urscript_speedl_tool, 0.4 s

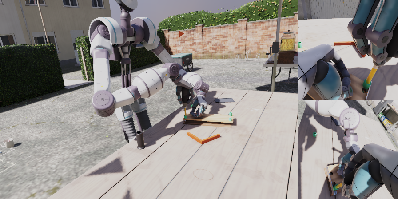R 186 435 1236, -9 100 -3, 92 9 38, 25, tips 23 36 153, 33 79 153, 8 83 153. L 241 552 1233, -59 77 -24, -38 0 93, 0, tips 24 -50 132, 28 -67 135, 9 -55 81. Base. Camera 1352, -3 31 95, 99 11 0

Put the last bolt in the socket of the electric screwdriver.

speedl(in_tool([0.000, -0.002, -0.014, 0.00, 0.00, 0.00]), a=5) # right
rq_move(235) # right
set_thumb([0.000, 0.000, 0.000]) # right
set_index([0.000, 0.000, 0.000]) # right
set_middle([0.000, -0.002, -0.002]) # right
speedl(in_tool([-0.012, 0.002, 0.014, 0.00, 0.00, 0.00]), a=5) # left
rq_move(255) # left
set_thumb([0.000, 0.000, 0.000]) # left
set_index([0.000, 0.000, 0.000]) # left
set_middle([0.000, 0.000, 0.000]) # left
set_base([0.000, 0.000, 0.000])
